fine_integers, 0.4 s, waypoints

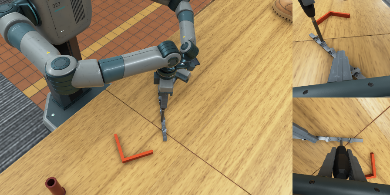R 697 -28 155, 0 -1 -100, 62 -78 1, 28. L 625 58 37, 7 -86 -51, -100 -9 0, 0. Base. Camera 1058 -569 1020, -39 47 -79, 76 65 0
69656,-2790,15505,29575,10296,11,2822,62534,5813,3670,16748,-15303,9460,0,0,0,0

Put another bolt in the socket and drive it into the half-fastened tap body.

69746,-2728,17532,29618,10321,-51,1948,62465,5838,3083,16898,-15400,9315,0,7,-2,3
